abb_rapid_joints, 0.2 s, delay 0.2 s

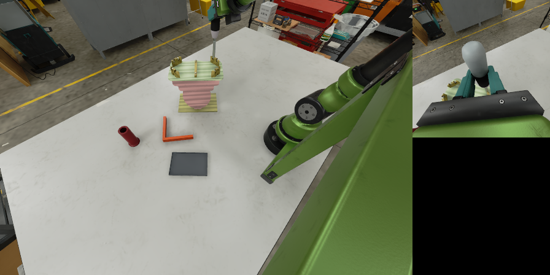R joints 15 -17 27 121 -58 34 -120, 419 13 1110, 82 -30 -50, -34 -94 0, 32. Camera 28 452 1291, 36 -36 -86, -71 -71 0
MoveAbsJ [14.9,-16.6,26.6,121.5,-58.4,34.0,-120.0], vmax, fine, tool0;
g_MoveTo 32.0;

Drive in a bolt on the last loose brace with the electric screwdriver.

MoveAbsJ [15.0,-16.3,26.7,121.7,-58.4,34.0,-119.6], vmax, fine, tool0;
g_MoveTo 22.5;
